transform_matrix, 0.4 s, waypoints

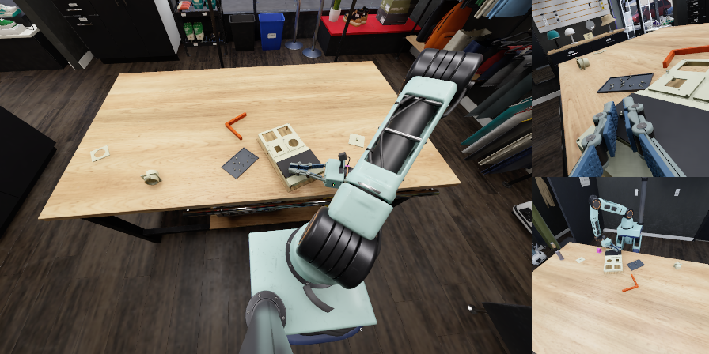R 359 -20 833, 36 92 -19, 93 -36 0, 11. Base. Camera -14 129 1428, 50 -5 -87, -9 -100 0
matrix: 0.069 0.932 0.356 0.359 0.174 -0.363 0.915 -0.020 0.982 -0.001 -0.187 0.833; gripper: 0.011
base: 0.000 0.000 0.000

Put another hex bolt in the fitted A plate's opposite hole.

matrix: 0.069 0.932 0.357 0.359 0.174 -0.363 0.915 -0.020 0.982 -0.001 -0.188 0.831
